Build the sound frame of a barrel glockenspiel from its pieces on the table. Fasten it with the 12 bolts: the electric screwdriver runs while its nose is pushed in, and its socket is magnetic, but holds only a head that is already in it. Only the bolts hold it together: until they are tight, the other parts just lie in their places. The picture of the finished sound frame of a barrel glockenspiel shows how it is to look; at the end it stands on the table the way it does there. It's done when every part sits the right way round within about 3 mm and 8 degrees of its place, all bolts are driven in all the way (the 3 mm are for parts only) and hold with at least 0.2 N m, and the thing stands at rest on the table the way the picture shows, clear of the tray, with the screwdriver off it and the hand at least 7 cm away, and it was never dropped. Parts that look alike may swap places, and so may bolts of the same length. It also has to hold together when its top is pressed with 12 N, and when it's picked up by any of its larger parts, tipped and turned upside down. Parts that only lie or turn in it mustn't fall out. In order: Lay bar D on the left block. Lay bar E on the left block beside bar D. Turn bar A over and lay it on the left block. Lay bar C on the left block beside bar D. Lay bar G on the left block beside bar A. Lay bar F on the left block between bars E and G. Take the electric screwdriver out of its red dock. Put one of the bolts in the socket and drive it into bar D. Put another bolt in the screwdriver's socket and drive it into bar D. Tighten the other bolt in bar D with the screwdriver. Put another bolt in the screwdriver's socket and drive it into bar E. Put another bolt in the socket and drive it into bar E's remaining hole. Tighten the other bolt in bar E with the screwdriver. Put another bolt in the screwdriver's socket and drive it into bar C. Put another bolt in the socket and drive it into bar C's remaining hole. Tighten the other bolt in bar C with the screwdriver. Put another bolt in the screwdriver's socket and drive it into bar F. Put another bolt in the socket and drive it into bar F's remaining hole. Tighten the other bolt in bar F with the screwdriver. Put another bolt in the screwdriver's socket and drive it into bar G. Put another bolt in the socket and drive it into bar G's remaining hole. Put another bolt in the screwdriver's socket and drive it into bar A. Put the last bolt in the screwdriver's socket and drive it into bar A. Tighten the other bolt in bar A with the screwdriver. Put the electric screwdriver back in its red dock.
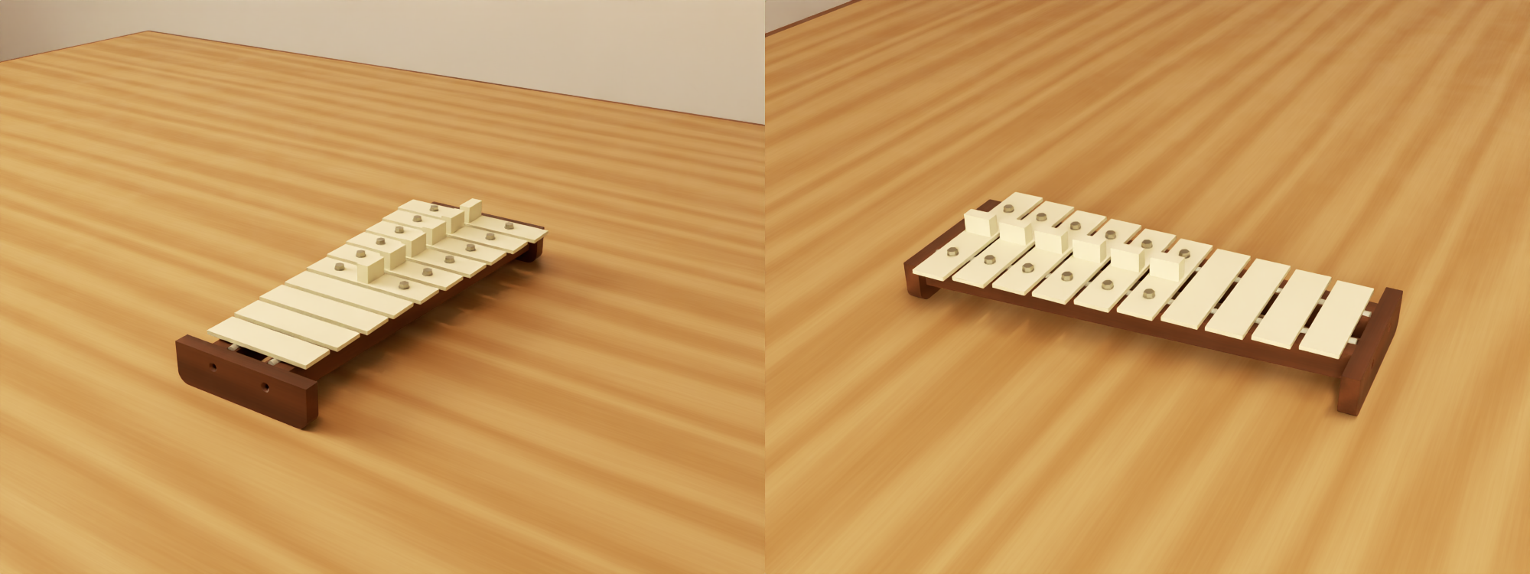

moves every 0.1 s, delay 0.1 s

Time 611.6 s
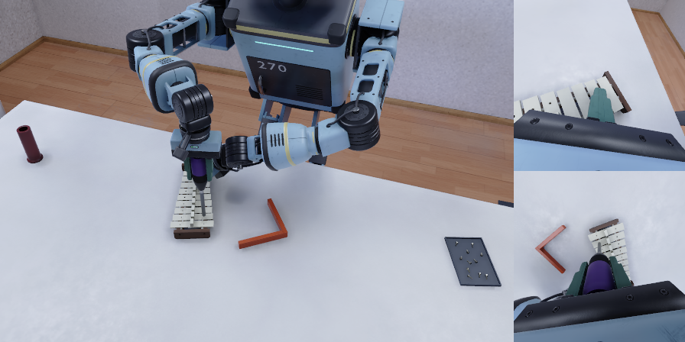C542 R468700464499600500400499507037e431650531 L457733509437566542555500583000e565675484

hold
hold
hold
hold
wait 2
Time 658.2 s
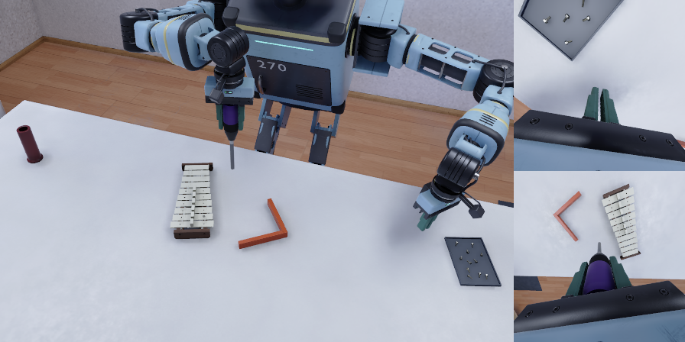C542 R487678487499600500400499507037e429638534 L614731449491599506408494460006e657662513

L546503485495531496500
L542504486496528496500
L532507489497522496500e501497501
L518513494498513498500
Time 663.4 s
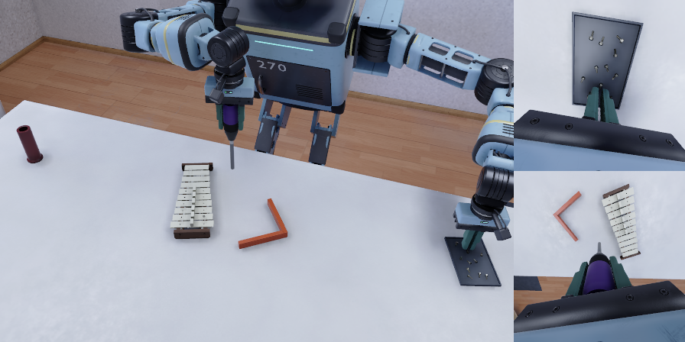C542 R487678487499600500400499507037e429638534 L637740442500600500401500513006e657663513

L500505500
hold
L500500500500501500494
hold
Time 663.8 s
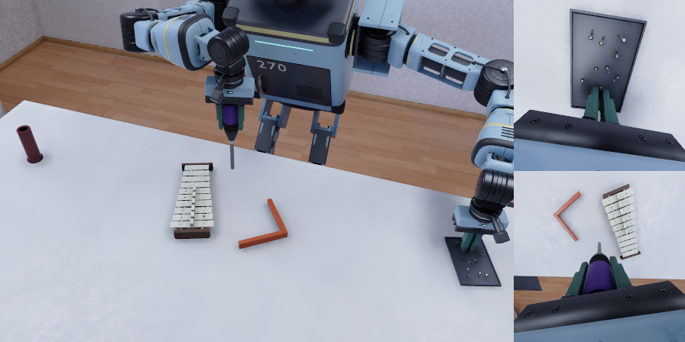C542 R487678487499600500400499507037e429638534 L637742442500600500401500513006e657663513

hold
hold
hold
hold
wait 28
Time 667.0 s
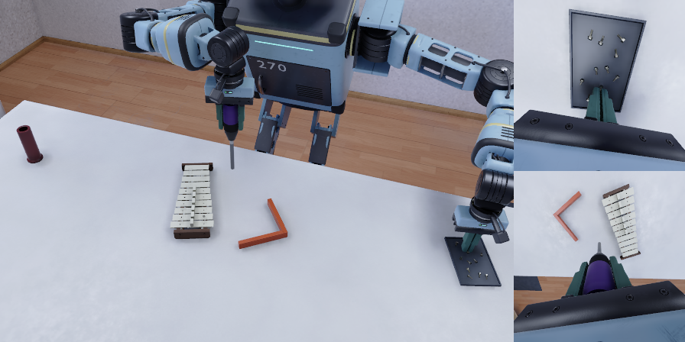C542 R487678487499600500400499507037e429638534 L637742442500600500401500514002e657663513

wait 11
L500499500
L500494500
L499487500500499500500
L495479501501496501500
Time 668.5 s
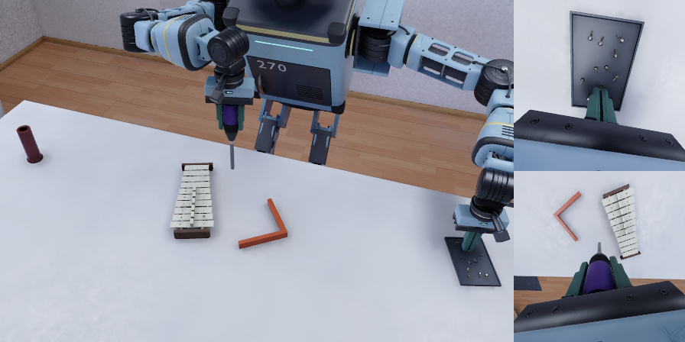C542 R487678487499600500400499507037e429638534 L637739442500600500401500513002e657663514

L488477504502490503500
L474484509503478506500
L463493513506468509500
L456496514508463510500
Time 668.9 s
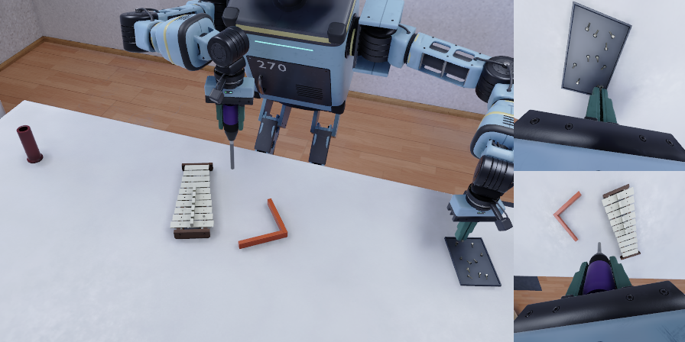C542 R487678487499600500400499507037e429638534 L626732446490599503402491481002e658661514

L454498514510461509500
L453498514512461509500e497499495
L454498515513462509500
L454497514515462508500
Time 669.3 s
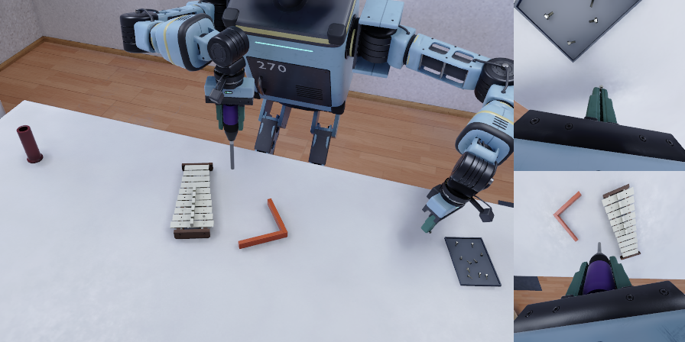C542 R487679487499600500400499507037e429638534 L605731451473596509431488429002e657662513

L454497515517462507500
L455497515519463507500
L455497515520464506500
L454497515522465505500e492501491
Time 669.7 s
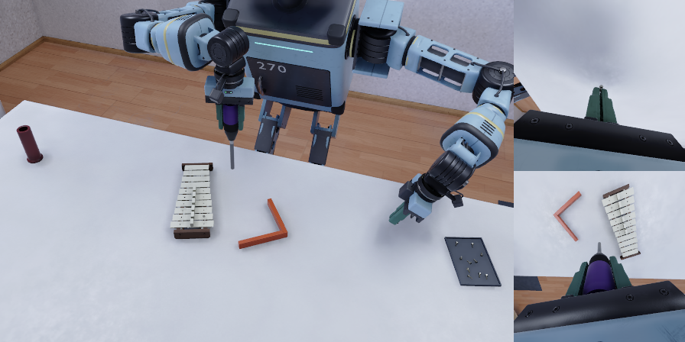C542 R487678487499600500400499507037e429638534 L585730458457589515481508402002e654663509

L454497515523465505500
L454497514524466505500
L455498515526468504500
L454497514528469503500e487503487
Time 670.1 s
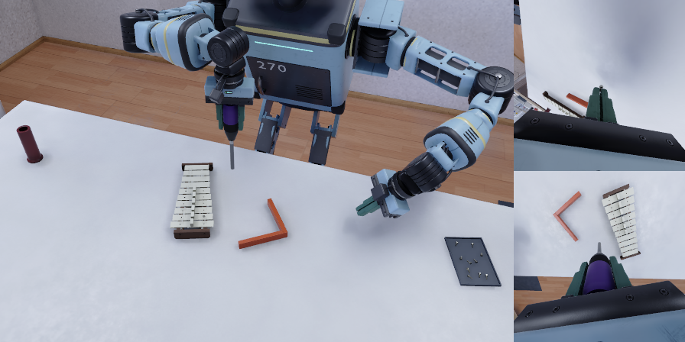C542 R487679487499600500400499507037e429638534 L565728464442579520528543414002e650665505

L454496514529470503500
L454495515530471503500
L455496515532473502500
L455496515533474501500e481506486
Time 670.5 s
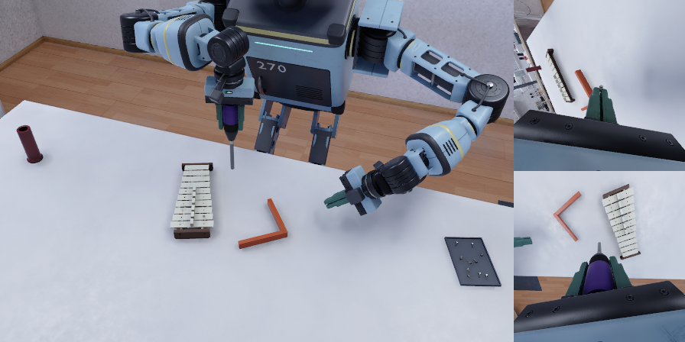C542 R487678487499600500400499507037e429638534 L544727470429565525554575461002e643667499

L455496514534475501500
L455496514535477501500
L456497514536479500500
L456496513536481500500e479523491
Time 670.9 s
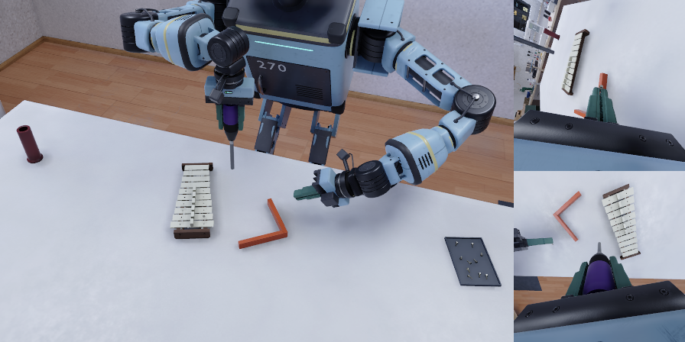C542 R487679487499600500400499507037e429638534 L524725476418549529556579525002e634672493

L459496512534483500500e481531496
L468497510528487500500e484529500
L475496508522491500500e487523502
L478498508520493500500
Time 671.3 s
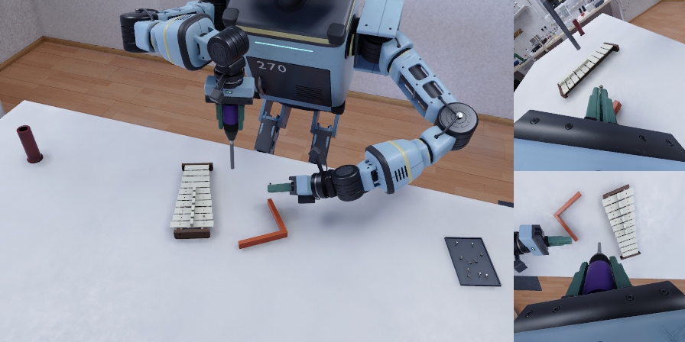C542 R487678487499600500400499507037e429638534 L509723480412536531547558566002e626684492

L479498507519493500500e488518501
L479498506519494499500
L480498507518495499500e487517502
L480498507518495500500
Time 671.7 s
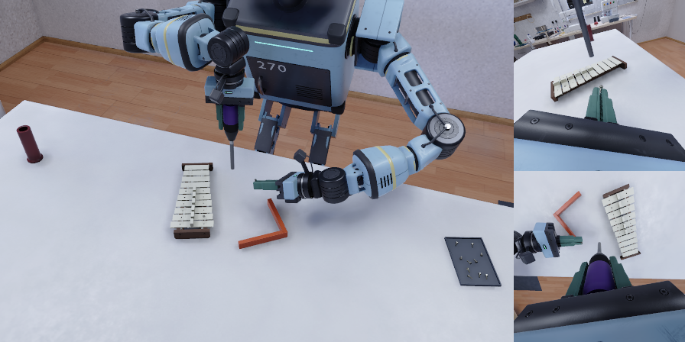C542 R487678487499600500400499507037e429638534 L499723483409527532541536584002e620691492

L479498507519494500500e485519504
L477497507520495499500e483521505
L477498507520496499500
L482499506516497500500e486514503
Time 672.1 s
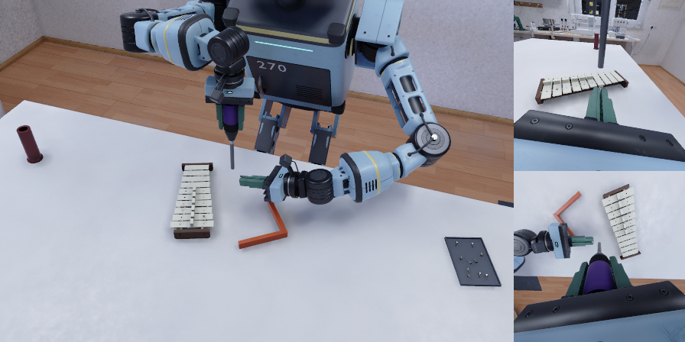C542 R487679487499600500400499507037e429638534 L489722486407518532534508594002e612699493

L490498504510498500500
L496499501
hold
hold
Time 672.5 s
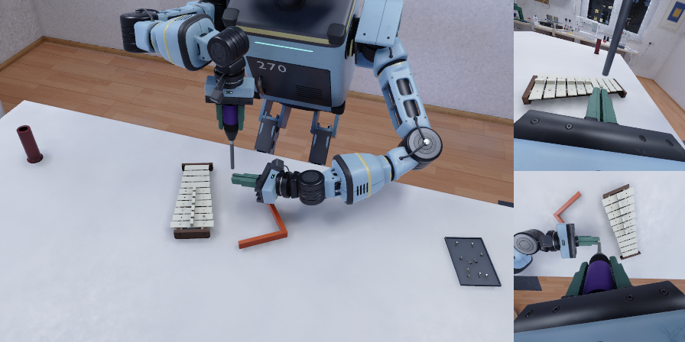C542 R487678487499600500400499507037e429638534 L487721487407515532532500595002e610701493

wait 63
R500500500
R501503500
R501508500
R501510500
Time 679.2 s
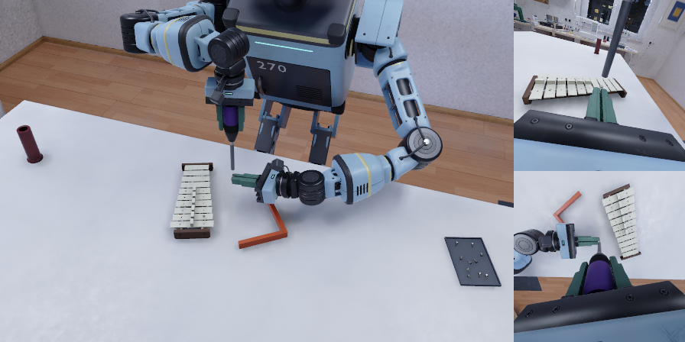C542 R487681487499600500400499507037e429639534 L487721487407515532532500595002e610701493

R500510500
R500508500
R500506500
R500504500
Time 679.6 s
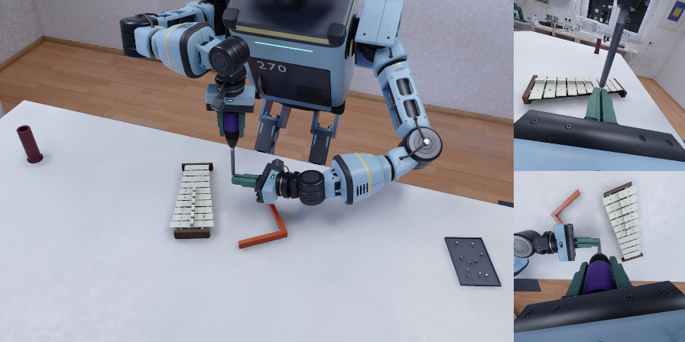C542 R487684487499600500400499507037e428641534 L487722487407515532532500595002e610701493

R500505501
R500506501
R501507500
hold
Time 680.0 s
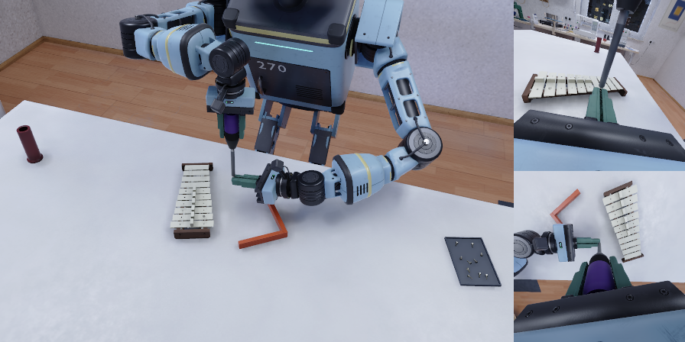C542 R487686487499600500400499507037e428642534 L487722487407516532532500595002e610701493

hold
R500499501
R499496501
R500497500
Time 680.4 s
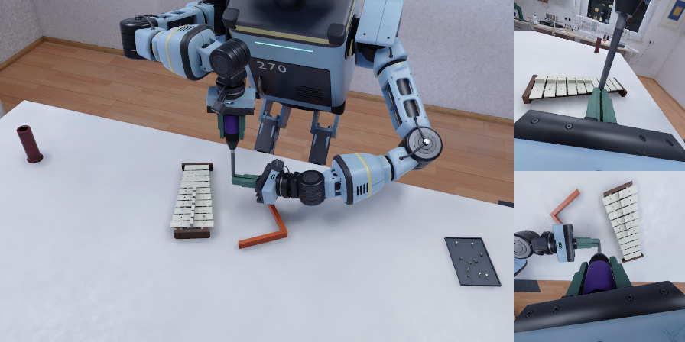C542 R487685487499600500400499507037e428641534 L487721487407515532533500595002e610701493

R500499500
hold
hold
hold
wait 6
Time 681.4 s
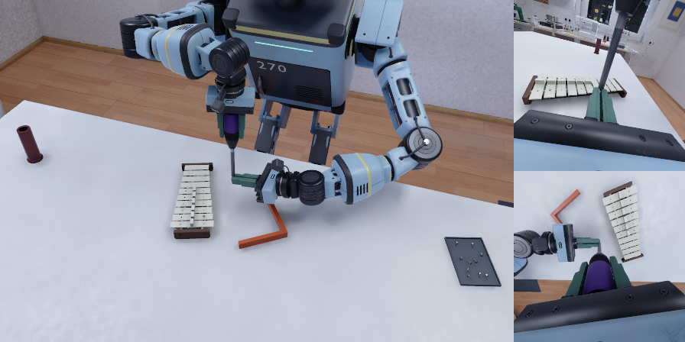C542 R487685487499600500400499507037e428642534 L487721487407515532533500595002e610701493

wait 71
L500500501500500500515
hold
L500500500
hold
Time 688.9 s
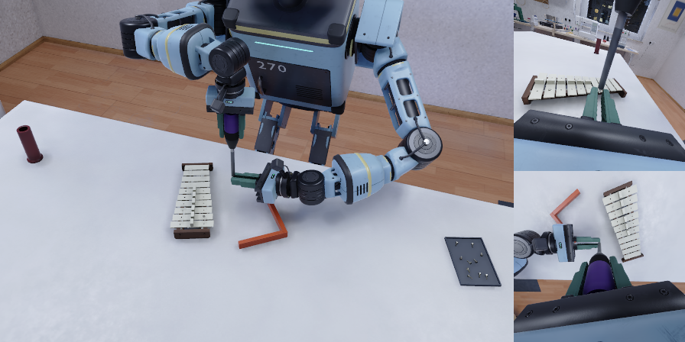C542 R487685487499600500400499507037e428642534 L487721487407515532533500595017e610701493

L501500500
L505500499
L508501498500500499500
R496499497 L501502503499502497500
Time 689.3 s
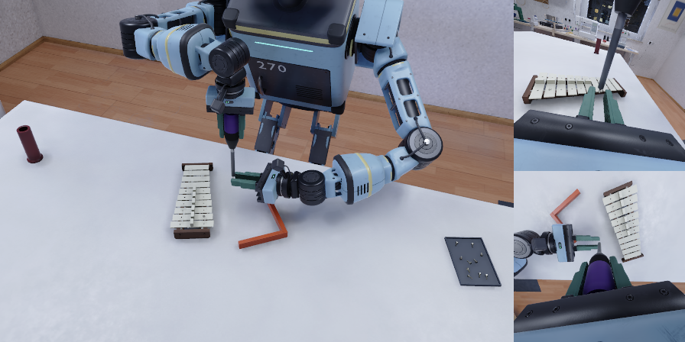C542 R487685487499600500400499507037e428642534 L488722487407515532532500595017e612700494

R490500494 L489503511497504494500
R481503489 L474505519495506491500
R474504483 L465506526494508488500
R468504477 L460506530493509487500
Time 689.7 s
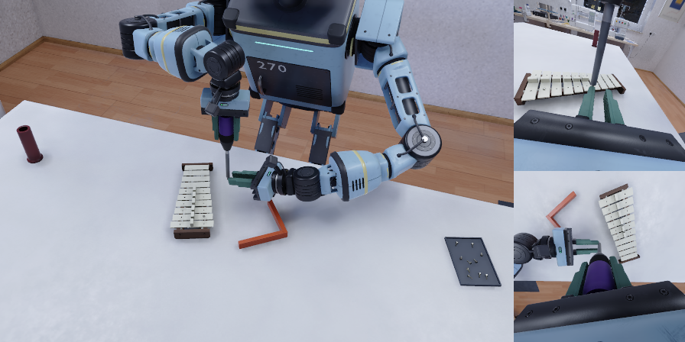C542 R482686483498600502400498507037e426643535 L481723492411527537539500592017e601693487

R462505475 L460507528493509487483
R460506475 L464507526494508488500
R460506475 L468506522494507489500e450472496
R463506477 L475506518495506491500
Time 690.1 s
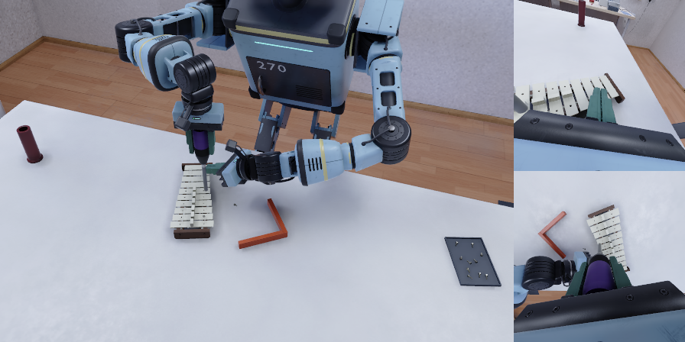C542 R465689472499600501400499507037e424646536 L464727504424547545551500586000e578681483

R469507480499500500500 L483507513497504494500
R480511486 L492511507499502497500
R491514492 L497513502499501499500
R498513497 L499512500
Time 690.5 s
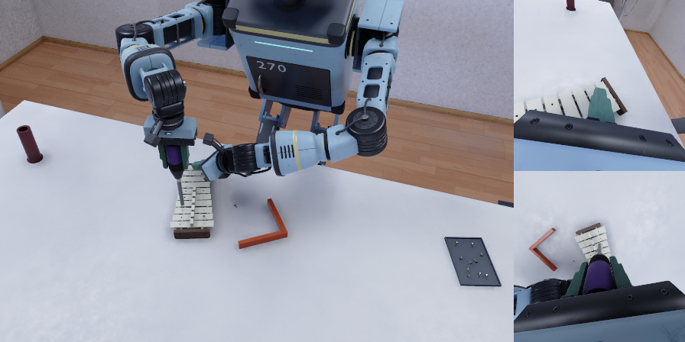C542 R453693464500600500400500507037e424649535 L458731508430554547555499583000e570681484

R500509500 L500508500
R500505501 L500506500
R500503500 L501508500
R501502500
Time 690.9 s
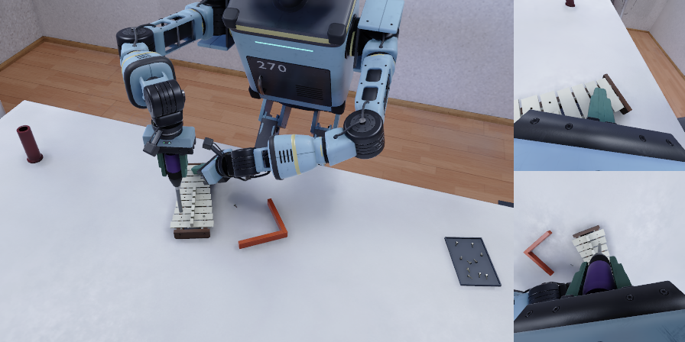C542 R453697464500600500400500507037e424650535 L457733508430554547556500583000e570683485

R501502500
hold
hold
hold
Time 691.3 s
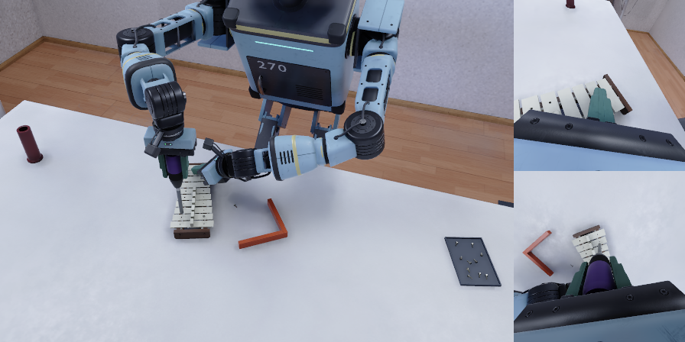C542 R453698464499600500400499507037e424651535 L457733508429553547555500583000e570683485

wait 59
R499500498
R499500496 L501509500
R499500496
R499500497
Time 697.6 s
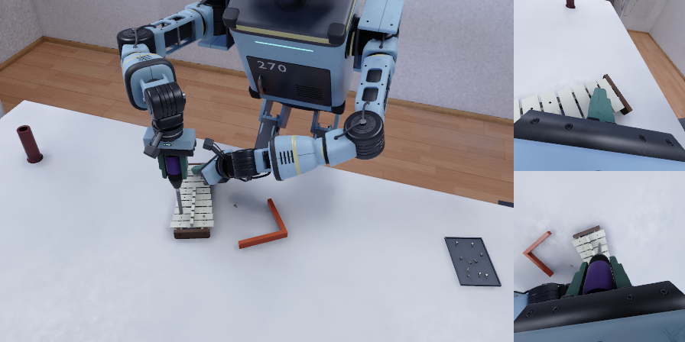C542 R453698463500600500400500507037e425651534 L457733508429553547555500583000e570683485

hold
hold
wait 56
R500501500
R500502500
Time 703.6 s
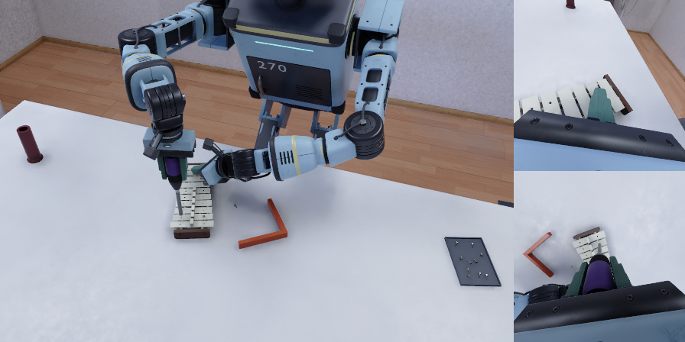C542 R453699463499600500400499507037e425651534 L457733508429553547555500583000e570683485

R499503500
hold
hold
hold
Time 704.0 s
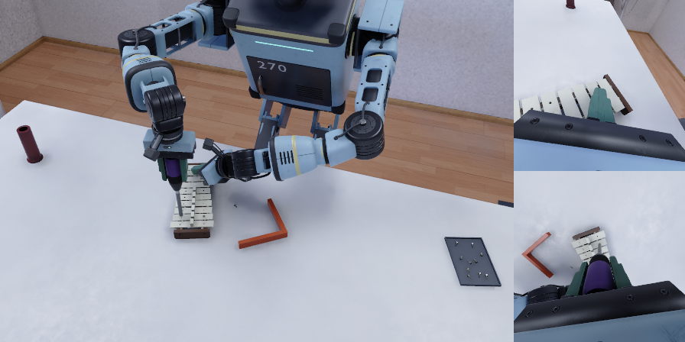C542 R453700463499600500400499507037e425651534 L457733508429553547555500583000e570683485

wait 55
R500500499
hold
hold
hold
hold
hold
R499499499
hold
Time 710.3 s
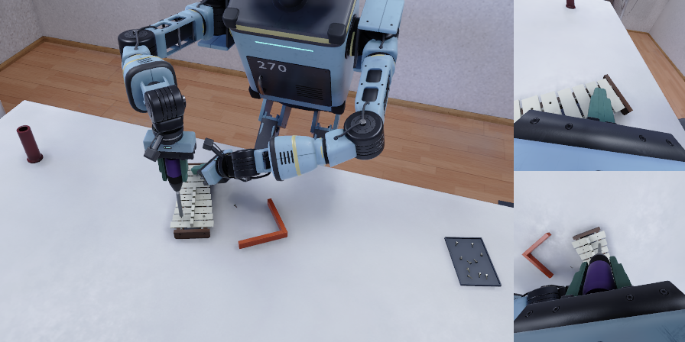C542 R453700463499600500400499507037e425651534 L457733508429553547555500583000e570683485

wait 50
R500500500
R500501500
R500503500
hold
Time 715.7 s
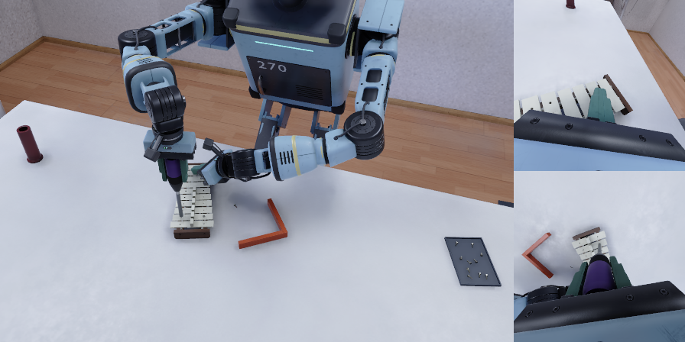C542 R453700463499600500400499507037e425652534 L457733508429553547555500583000e570683485

hold
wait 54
R499501500
R499503500
R499504499
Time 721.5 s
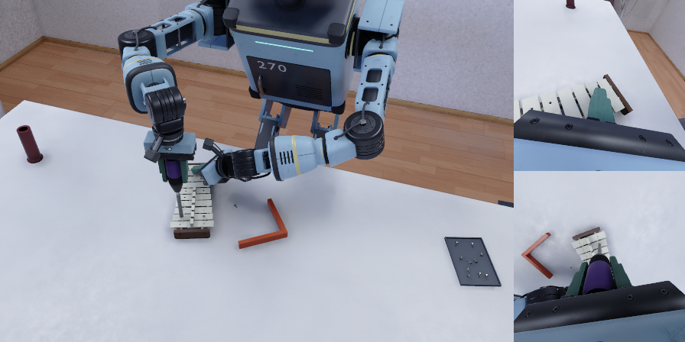C542 R453701463499600500400499507037e425652534 L457733508429553547555500583000e570683485

R499504499
R499506499
R499506499
R499506499
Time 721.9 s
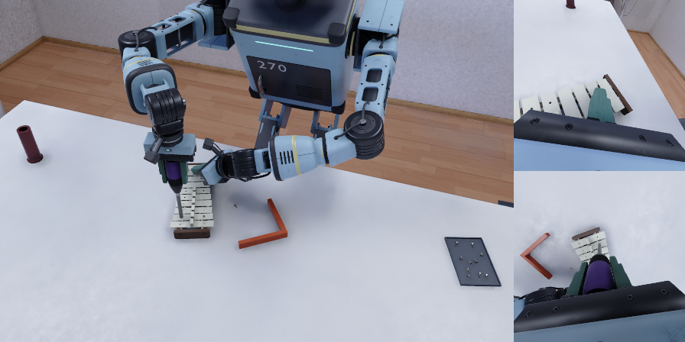C542 R453702463500600500400500507037e425652534 L457733508429553547555500583000e570683485

hold
hold
hold
hold
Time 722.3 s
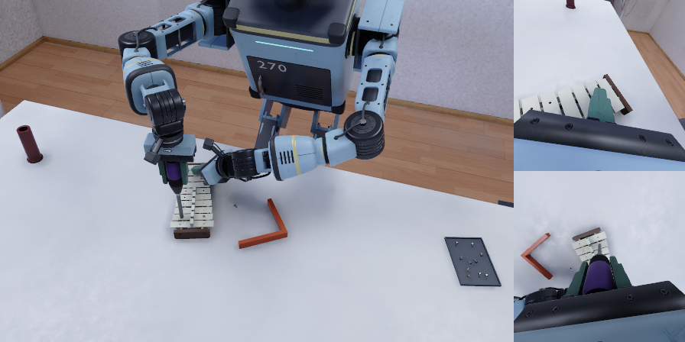C542 R453702463500600499400500507037e425653534 L457733508429553547555500583000e570683485

hold
hold
hold
hold
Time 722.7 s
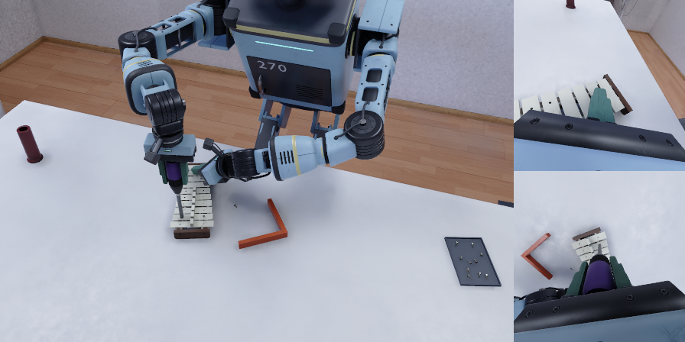C542 R453702463500600499400500507037e425653534 L457733508429553547555500583000e570683485

hold
hold
hold
hold
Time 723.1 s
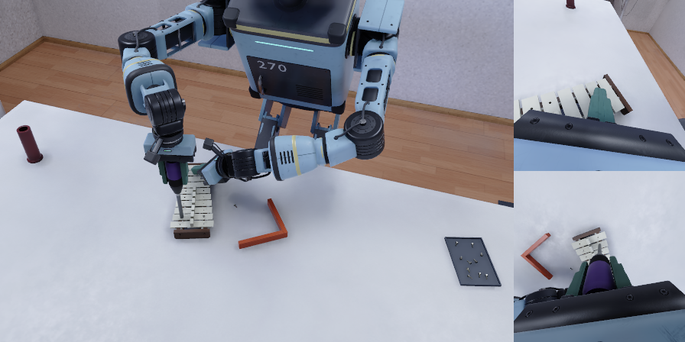C542 R453702463500600499400500507037e425653534 L457733508429553547555500583000e570683485

hold
hold
hold
hold
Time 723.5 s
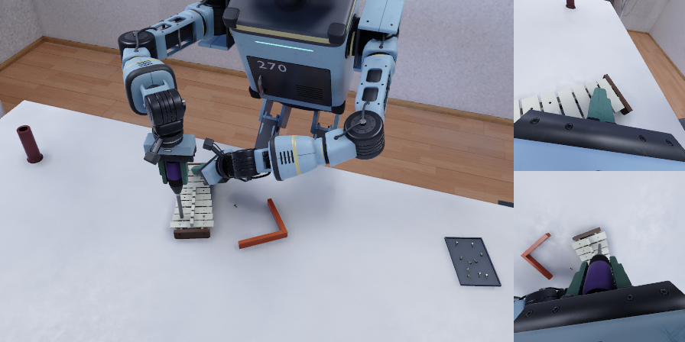C542 R453702463500600499400500507037e425653534 L457733508429553547555500583000e570683485

hold
hold
hold
hold
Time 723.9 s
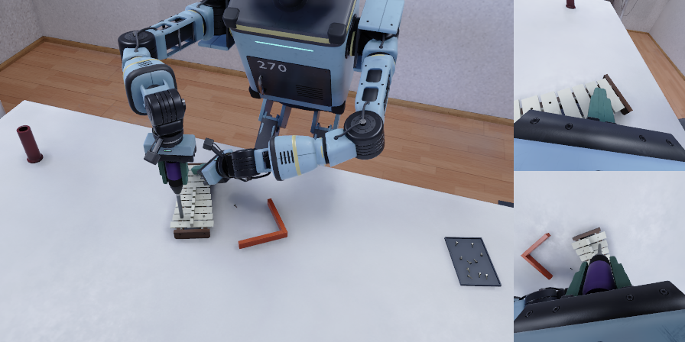C542 R453702463500600499400500507037e425653534 L457733508429553547555500583000e570683485

hold
hold
hold
hold
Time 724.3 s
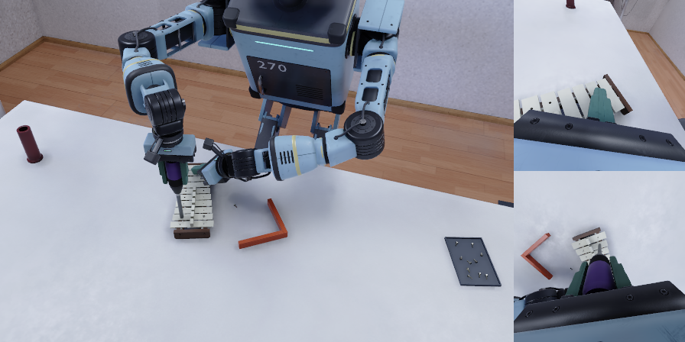C542 R453702463500600499400500507037e425653534 L457733508429553547555500583000e570683485

hold
hold
hold
hold
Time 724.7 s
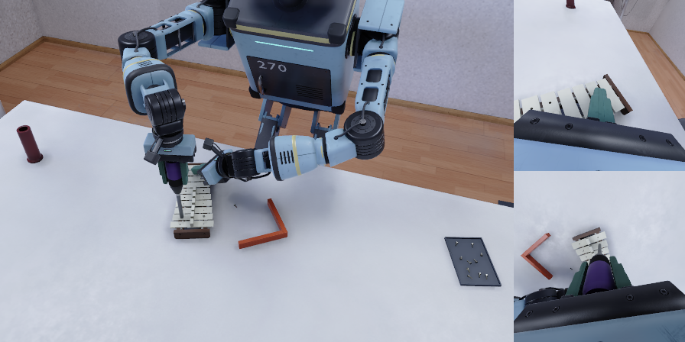C542 R453702463500600499400500507037e425653534 L457733508429553547555500583000e570683485

hold
hold
hold
hold
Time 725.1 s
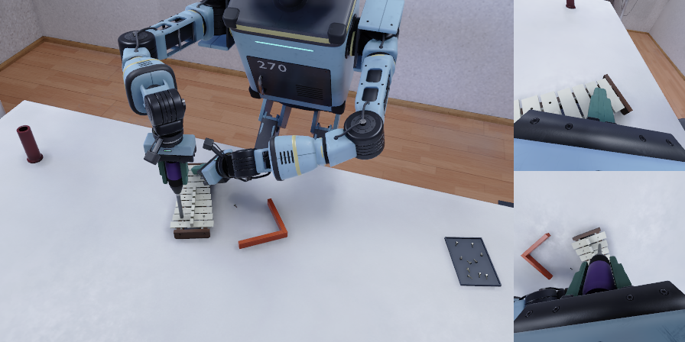C542 R453702463500600499400500507037e425653534 L457733508429553547555500583000e570683485

hold
hold
hold
hold
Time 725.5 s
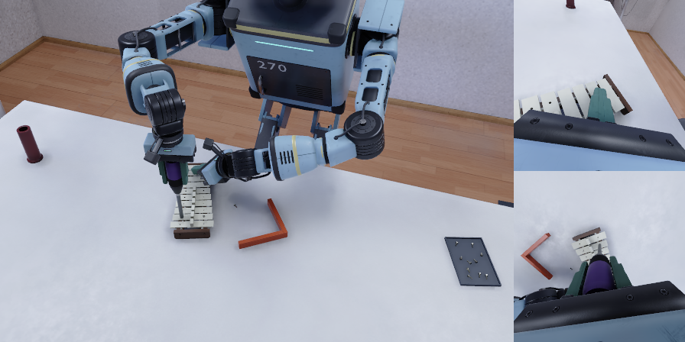C542 R453702463500600499400500507037e425653534 L457733508429553547555500583000e570683485

hold
hold
hold
hold
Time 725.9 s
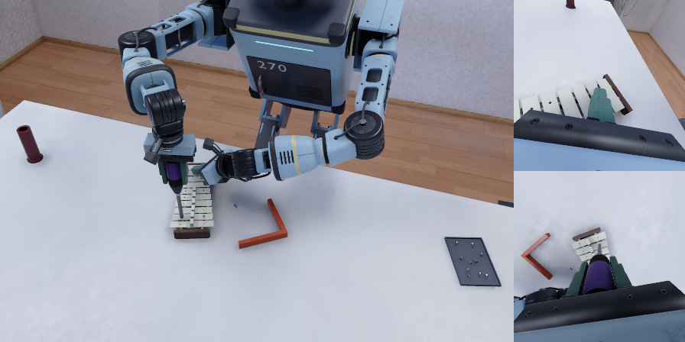C542 R453702463500600499400500507037e425653534 L457733508429553547555500583000e570683485

hold
hold
hold
hold
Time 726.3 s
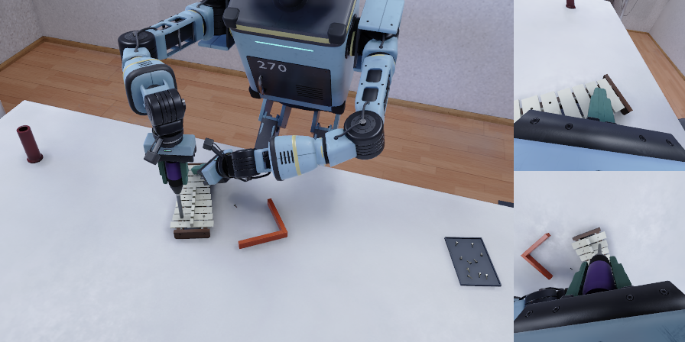C542 R453702463500600499400500507037e425653534 L457733508429553547555500583000e570683485

hold
hold
hold
hold
